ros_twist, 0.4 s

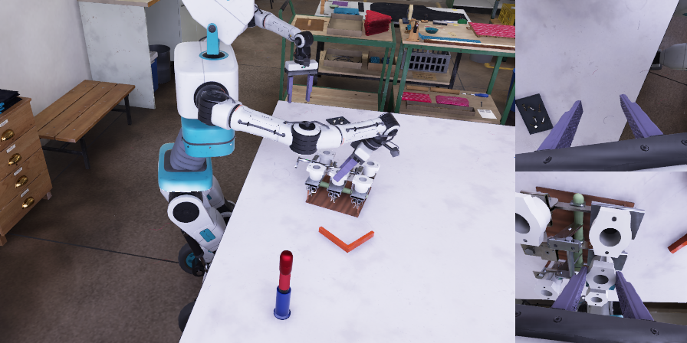R 492 -260 132, -42 27 -87, -54 -84 0, 52. L 442 224 202, -1 0 -100, -99 -13 1, 72. Base. Camera -17 -1580 1041, 13 82 -55, 99 -14 2

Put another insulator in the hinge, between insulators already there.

right_twist: {linear: {x: 0.000, y: 0.002, z: -0.007}, angular: {x: 0.00, y: 0.00, z: 0.00}}
right_gripper: {position: 0.042}
left_twist: {linear: {x: 0.000, y: 0.000, z: 0.000}, angular: {x: 0.00, y: 0.00, z: 0.00}}
left_gripper: {position: 0.072}
cmd_vel: {linear: {x: 0.000, y: 0.000}, angular: {z: 0.000}}
